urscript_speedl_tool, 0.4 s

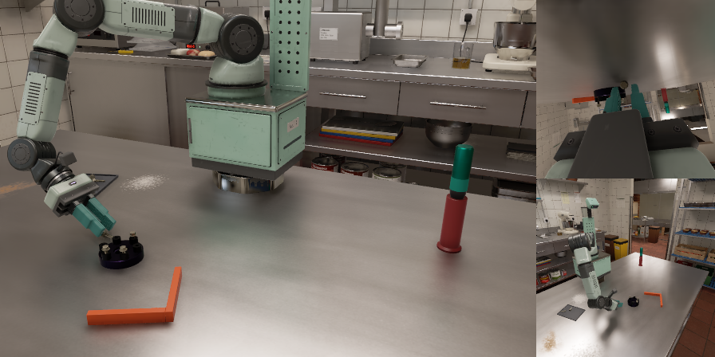R -346 454 891, 73 59 -35, 43 0 90, 22. Camera 480, 0 36 93, 100 0 0

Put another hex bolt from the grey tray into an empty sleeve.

speedl(in_tool([0.002, 0.000, -0.002, 0.00, -0.03, 0.01]), a=5)
rq_move(196)
